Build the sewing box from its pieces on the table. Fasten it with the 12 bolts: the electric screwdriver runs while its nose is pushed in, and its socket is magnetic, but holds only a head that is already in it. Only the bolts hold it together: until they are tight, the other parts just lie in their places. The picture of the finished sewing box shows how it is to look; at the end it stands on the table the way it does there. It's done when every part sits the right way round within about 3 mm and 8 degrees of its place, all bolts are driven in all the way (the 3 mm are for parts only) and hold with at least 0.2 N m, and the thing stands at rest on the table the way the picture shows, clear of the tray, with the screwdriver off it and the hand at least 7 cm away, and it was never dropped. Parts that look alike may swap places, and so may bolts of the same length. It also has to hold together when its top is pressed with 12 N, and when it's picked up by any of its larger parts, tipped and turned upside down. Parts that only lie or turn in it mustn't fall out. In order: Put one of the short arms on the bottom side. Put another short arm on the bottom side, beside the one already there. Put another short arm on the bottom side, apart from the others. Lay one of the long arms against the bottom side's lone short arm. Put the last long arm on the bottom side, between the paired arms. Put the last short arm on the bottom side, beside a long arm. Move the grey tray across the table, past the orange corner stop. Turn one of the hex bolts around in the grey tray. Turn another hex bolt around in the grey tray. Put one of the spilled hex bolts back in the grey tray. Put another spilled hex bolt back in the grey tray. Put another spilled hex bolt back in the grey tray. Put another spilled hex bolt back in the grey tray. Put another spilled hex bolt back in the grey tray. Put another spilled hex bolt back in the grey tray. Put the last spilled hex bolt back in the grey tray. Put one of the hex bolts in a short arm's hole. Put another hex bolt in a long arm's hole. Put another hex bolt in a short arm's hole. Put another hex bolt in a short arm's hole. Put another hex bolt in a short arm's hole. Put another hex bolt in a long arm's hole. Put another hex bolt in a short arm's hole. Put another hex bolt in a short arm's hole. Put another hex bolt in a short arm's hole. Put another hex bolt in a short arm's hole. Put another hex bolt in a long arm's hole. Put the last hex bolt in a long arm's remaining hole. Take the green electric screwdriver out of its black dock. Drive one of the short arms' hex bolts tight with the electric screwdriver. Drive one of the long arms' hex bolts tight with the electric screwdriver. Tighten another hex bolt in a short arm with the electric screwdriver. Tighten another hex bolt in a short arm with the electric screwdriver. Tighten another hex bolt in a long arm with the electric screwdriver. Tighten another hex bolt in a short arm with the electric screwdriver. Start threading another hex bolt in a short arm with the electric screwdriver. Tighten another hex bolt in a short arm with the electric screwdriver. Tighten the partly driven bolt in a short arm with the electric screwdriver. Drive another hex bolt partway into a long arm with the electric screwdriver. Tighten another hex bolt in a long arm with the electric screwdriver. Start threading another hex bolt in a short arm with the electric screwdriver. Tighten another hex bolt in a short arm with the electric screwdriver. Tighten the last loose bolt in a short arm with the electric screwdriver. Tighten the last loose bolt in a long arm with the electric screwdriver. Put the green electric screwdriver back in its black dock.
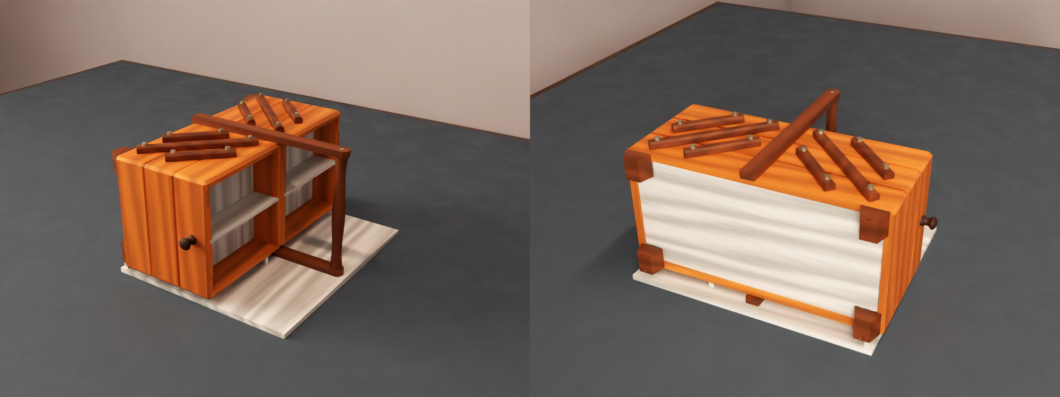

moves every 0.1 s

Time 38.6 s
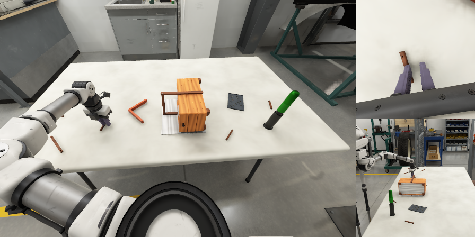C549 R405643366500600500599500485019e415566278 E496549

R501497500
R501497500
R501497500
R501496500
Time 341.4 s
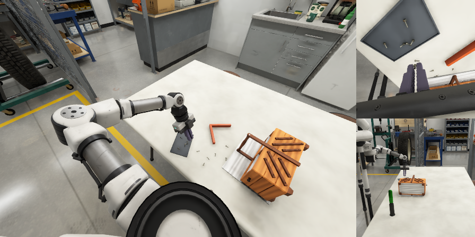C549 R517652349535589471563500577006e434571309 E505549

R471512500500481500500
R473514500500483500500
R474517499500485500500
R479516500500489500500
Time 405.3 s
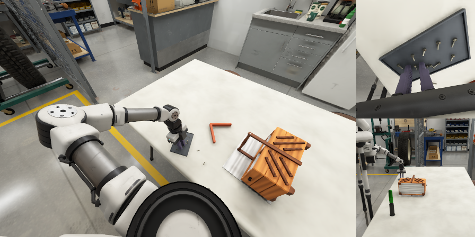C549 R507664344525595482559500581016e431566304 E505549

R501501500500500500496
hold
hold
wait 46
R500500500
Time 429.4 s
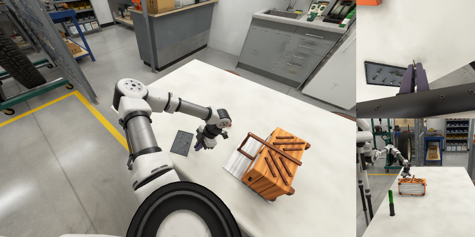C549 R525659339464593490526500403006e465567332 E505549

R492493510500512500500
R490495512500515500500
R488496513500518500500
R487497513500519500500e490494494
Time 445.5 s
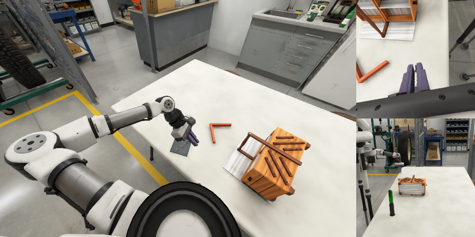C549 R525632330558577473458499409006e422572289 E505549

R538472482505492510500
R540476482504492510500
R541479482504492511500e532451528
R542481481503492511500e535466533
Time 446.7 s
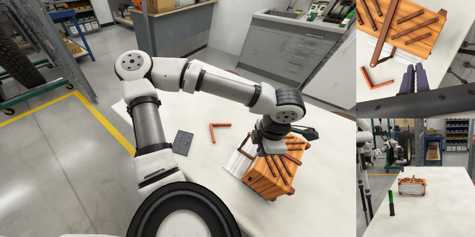C549 R578611308518598498491499400006e480547333 E505549

R543498479501493511500
R541500480501493509500e572502506
R537501483500494508500e563509503
R532505486500496506500
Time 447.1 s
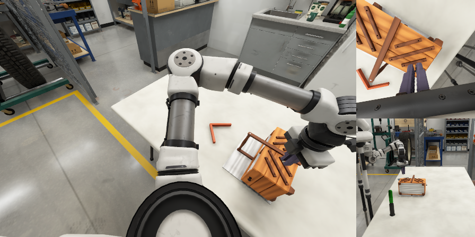C549 R593611300506600500499500400006e509548337 E505549

R528508489500497504500
R521509491
R514510493500499501500
R507509497
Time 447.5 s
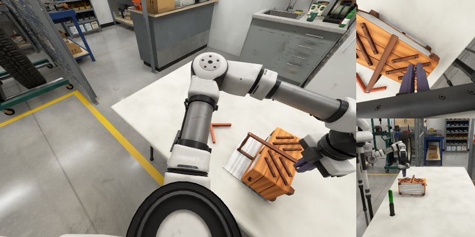C549 R604615296500600500503500400006e523550335 E505549

R504507499
R501504500
hold
R500500500
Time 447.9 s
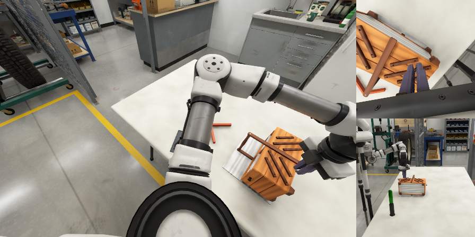C549 R605617295500600500503500400006e524551335 E505549

hold
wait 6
R500502500
R500506500
R500509500
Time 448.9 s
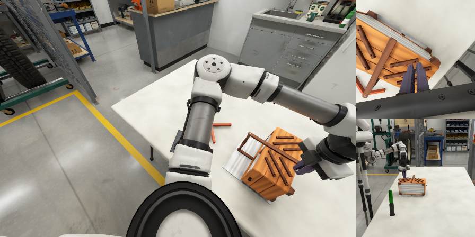C549 R605618295500600500503500400006e524551335 E505549

R500509501
R500509501
R499509501
R499508500
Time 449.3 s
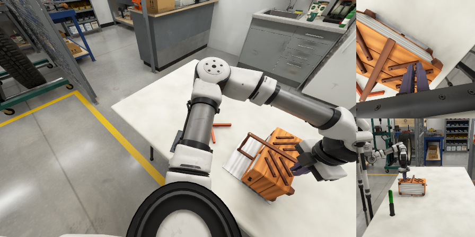C549 R604622296500600500503500400006e524553336 E505549

R500506500
R500504500
R500504500
R500503500500500504500
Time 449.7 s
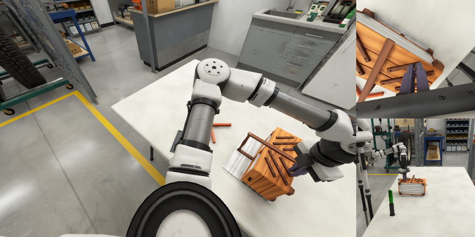C549 R604624296499600500503500400006e524554336 E505549

R501502500500500511500
R501502500499500516500
R501502500499500517500
R501501500500500517500
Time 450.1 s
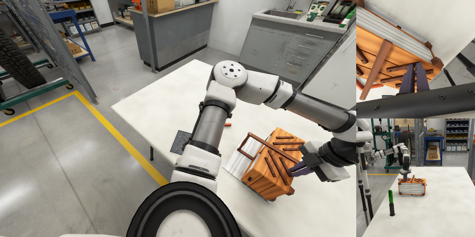C549 R605624296481598499504499400006e534554333 E505549

R501502500500500518500
R501502499500500518500
R501501500499501518500
R502500500499500514500e524502486
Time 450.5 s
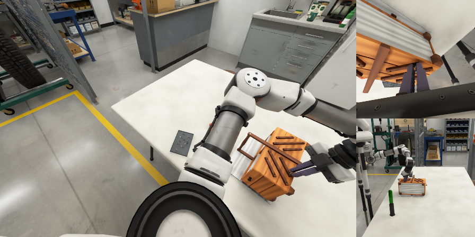C549 R605625296456590498503500400006e547556327 E505549

R501500500500500507500
R500500500
hold
hold
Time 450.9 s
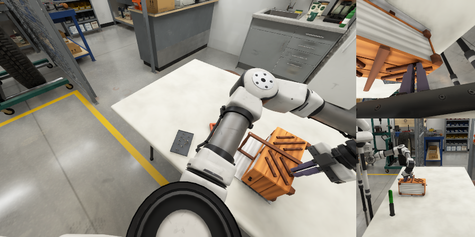C549 R605624296451587498503500400006e550555325 E505549

hold
hold
R500501501
R500503501
R500504501
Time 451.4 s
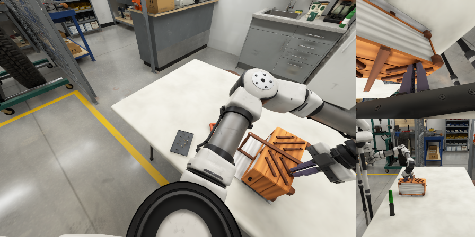C549 R605625296451587498503500400006e550555325 E505549

R500504500
R501502501
R501502501
R499502501
hold
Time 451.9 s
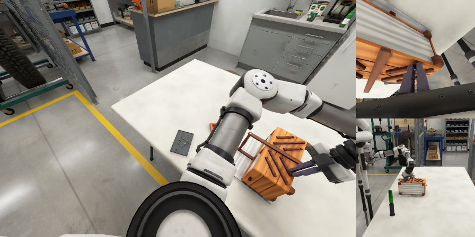C549 R605625296451587498503500400006e551556325 E505549

R498502500
R499502499
hold
R500502499
R501503499
R501503500
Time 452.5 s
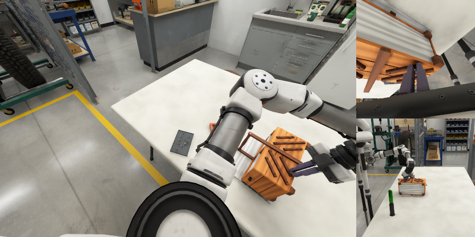C549 R605625296451587499503500400006e551556325 E505549

hold
R500502501
R499503501
hold
R500503500
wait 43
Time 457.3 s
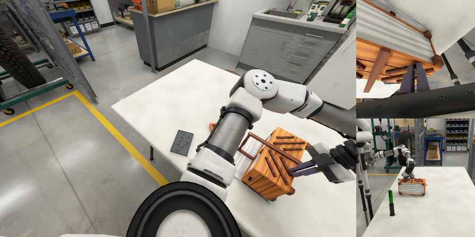C549 R605625296451587498503500400006e551556325 E505549

E488500
E463500
E435500
E419500
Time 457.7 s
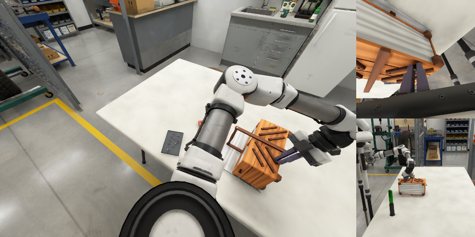C549 R598625307451587493514500401006e540556330 E499549

E426500
hold
hold
hold
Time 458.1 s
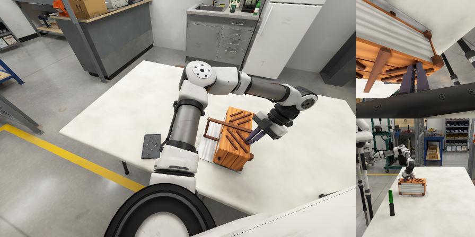C549 R576625329455587481539500408006e515556337 E484549

hold
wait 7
R500503500500500499505
hold
hold
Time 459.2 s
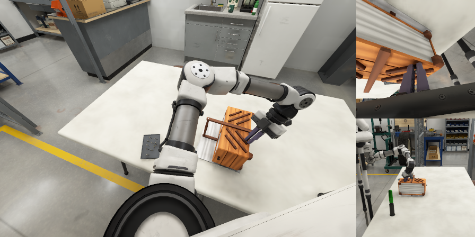C549 R576625329455587481539500408006e514556337 E484549

hold
R500502500500500500500
hold
R500499500
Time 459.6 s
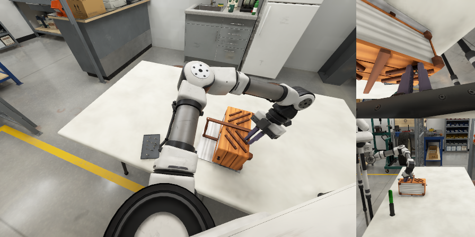C549 R576626329455587481539500408011e514556337 E484549

R500496500
R500492501500500500503
R500488500
R497487501
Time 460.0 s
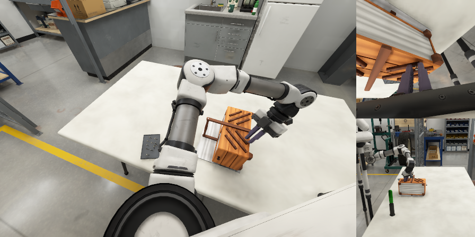C549 R576623329455587480539500408011e514555336 E484549

R491487502500500499500
R483488504501501498495
R474489505502502496500
R466491507503503493500
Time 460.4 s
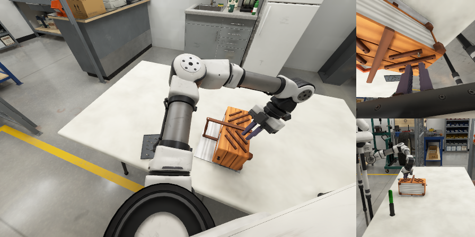C549 R571618330457588482538500408014e505550336 E484549

R459493509504505490504
R455495510504506487500
R453497510504507485500
R453499510504507484500
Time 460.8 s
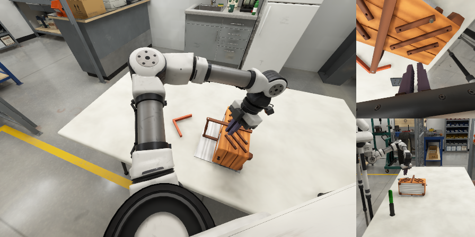C549 R554616334470595490531500405008e478546333 E484549

R453501509504508484500
R453503509504507485500
R451503509504507485500
R450504509503507484500
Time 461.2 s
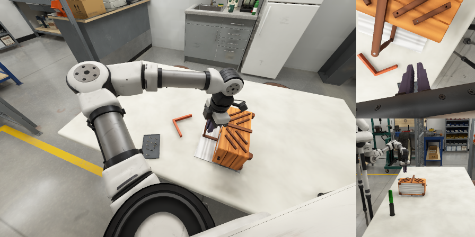C549 R532616338495600499520500402008e447551321 E484549

R450505509502507484500
R451507508502507484500
R451508508502507485500
R452509508501507485500
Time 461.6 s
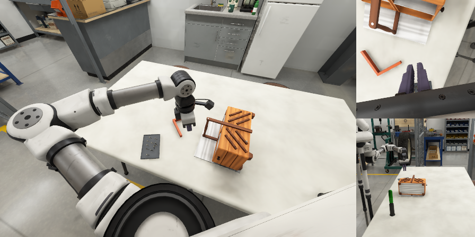C549 R511619341518598501509500400008e421565298 E484549

R453511509500507484500
R454513509500508484500
R455514510500507484500
R456515510500507485500
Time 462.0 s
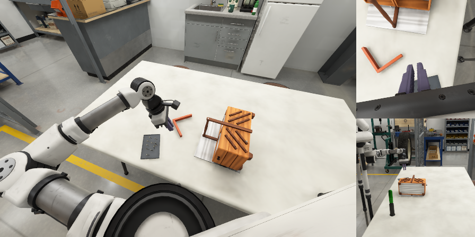C549 R492624345540591499499499400008e411583277 E484549

R457516510500507485500
R457518510499508485500
R458520510498507485500
R459523509498507485500
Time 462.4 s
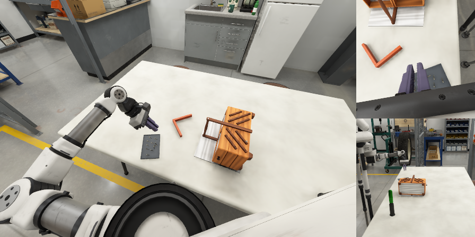C549 R474631349559580493488499401008e411597269 E484549

R463527507498507485500
R468530506498507486500
R474530506498506489500
R479529505498504492500
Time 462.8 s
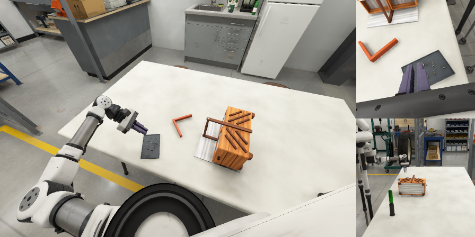C549 R461642352573566484479500402008e414607271 E484549

R484527503498503495500
R490525501499502497500
R494521500
R497517500500500500500
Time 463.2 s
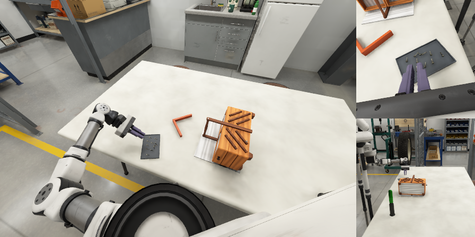C549 R456653353577561481476500403008e417611274 E484549

R499511500
R500506500
R500503500
hold
